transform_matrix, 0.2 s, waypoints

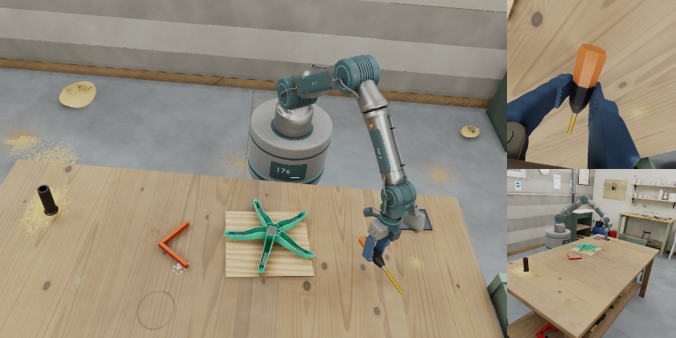R 607 282 75, 12 -3 -99, -55 83 -9, 31. Base. Camera 1503 -129 1283, -71 -1 -70, -6 100 6
matrix: -0.824 -0.554 0.116 0.607 -0.561 0.828 -0.025 0.282 -0.082 -0.086 -0.993 0.075; gripper: 0.031
base: 0.000 0.000 0.000

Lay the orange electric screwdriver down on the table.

matrix: -0.843 -0.520 0.138 0.620 -0.519 0.854 0.043 0.301 -0.140 -0.036 -0.990 0.052; gripper: 0.022
